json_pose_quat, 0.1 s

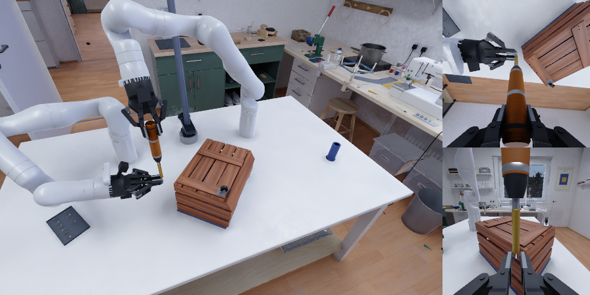R 420 -222 183, 0 99 -15, 100 0 0, 12. L 420 -199 399, 47 7 -88, -14 99 1, 31. Camera 1016 -216 807, -71 29 -64, 36 93 3
{"right": {"position": [0.420, -0.222, 0.183], "rotation": [0.460, -0.536, -0.536, -0.463], "gripper": 0.012}, "left": {"position": [0.420, -0.199, 0.399], "rotation": [0.245, -0.067, 0.967, 0.020], "gripper": 0.031}}

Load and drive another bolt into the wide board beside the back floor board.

{"right": {"rotation": [0.460, -0.535, -0.536, -0.463]}, "left": {"position": [0.420, -0.199, 0.400], "gripper": 0.001}}
